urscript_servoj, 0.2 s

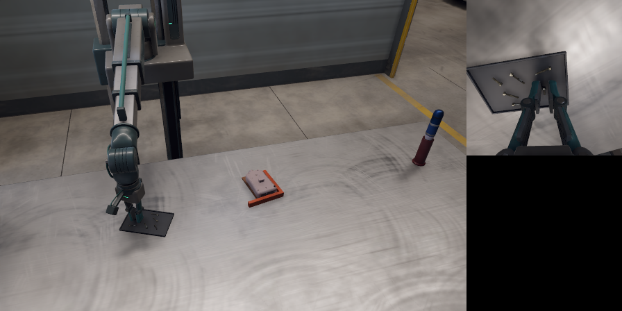R joints 7 77 120 117 0 -77 -155, 725 -78 19, 0 1 -100, -53 -85 0, 11. Torso joints 670. Base. Camera 1572 5 888, -76 21 -62, 26 97 1
servoj([0.1145, 1.3488, 0.120, 0.117, 0.0029, -1.3486, -2.7038])
rq_move(226)
set_torso([0.670])
set_base([0.000, 0.000, 0.0000])

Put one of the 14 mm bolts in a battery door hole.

servoj([0.1155, 1.3492, 0.121, 0.118, 0.0029, -1.3496, -2.7047])
rq_move(199)
